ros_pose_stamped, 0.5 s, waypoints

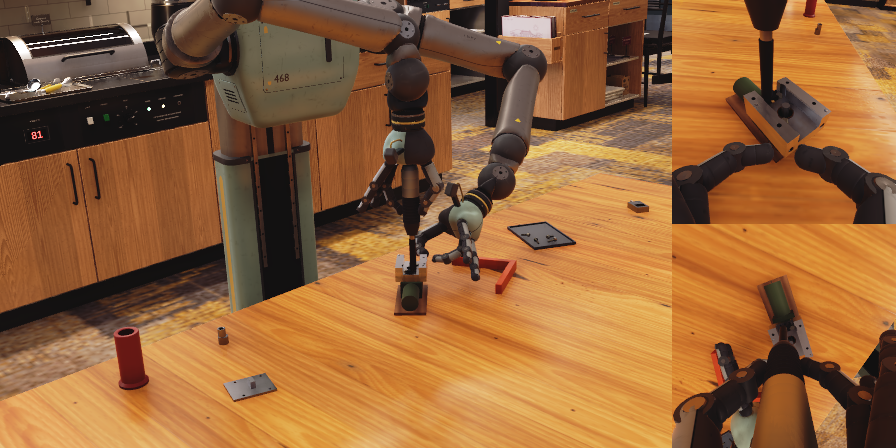R 535 -13 182, 0 -1 -100, -79 -61 0, 24, tips 0 -22 144, 23 87 141, 0 20 146, -23 78 145. L 504 45 55, 15 -87 -47, -99 -17 0, 16, tips 0 18 129, 23 -102 129, 0 -16 131, -23 -103 129. Base. Camera 1766 -872 660, -82 47 -32, 51 86 -6
right_pose: {position: {x: 0.5352, y: -0.0131, z: 0.1817}, orientation: {x: 0.897, y: -0.442, z: 0.003, w: 0.004}}
right_gripper: {position: 0.0243}
right_thumb: {thumb_x: 0.0000, thumb_y: -0.0221, thumb_z: 0.1440}
right_index: {index_x: 0.0230, index_y: 0.0873, index_z: 0.1411}
right_middle: {middle_x: 0.0000, middle_y: 0.0199, middle_z: 0.1461}
right_ring: {ring_x: -0.0230, ring_y: 0.0778, ring_z: 0.1449}
left_pose: {position: {x: 0.5039, y: 0.0451, z: 0.0551}, orientation: {x: 0.655, y: -0.551, z: 0.395, w: 0.333}}
left_gripper: {position: 0.0160}
left_thumb: {thumb_x: 0.0000, thumb_y: 0.0179, thumb_z: 0.1290}
left_index: {index_x: 0.0230, index_y: -0.1022, index_z: 0.1291}
left_middle: {middle_x: 0.0000, middle_y: -0.0159, middle_z: 0.1306}
left_ring: {ring_x: -0.0230, ring_y: -0.1028, ring_z: 0.1289}
base: {forward: 0.0000, left: 0.0000, turn_left: 0.000}

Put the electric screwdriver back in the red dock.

right_pose: {position: {x: 0.5330, y: -0.0142, z: 0.1710}, orientation: {x: 0.897, y: -0.442, z: -0.001, w: 0.008}}
right_gripper: {position: 0.0097}
right_thumb: {thumb_x: 0.0000, thumb_y: 0.0054, thumb_z: 0.1304}
right_index: {index_x: 0.0230, index_y: 0.0870, index_z: 0.1413}
right_middle: {middle_x: 0.0000, middle_y: -0.0219, middle_z: 0.1224}
right_ring: {ring_x: -0.0230, ring_y: 0.0775, ring_z: 0.1451}
left_pose: {position: {x: 0.5044, y: 0.0452, z: 0.0547}, orientation: {x: 0.656, y: -0.551, z: 0.395, w: 0.333}}
left_gripper: {position: 0.0159}
left_thumb: {thumb_x: 0.0000, thumb_y: 0.0185, thumb_z: 0.1291}
left_index: {index_x: 0.0230, index_y: -0.1021, index_z: 0.1294}
left_middle: {middle_x: 0.0000, middle_y: -0.0156, middle_z: 0.1306}
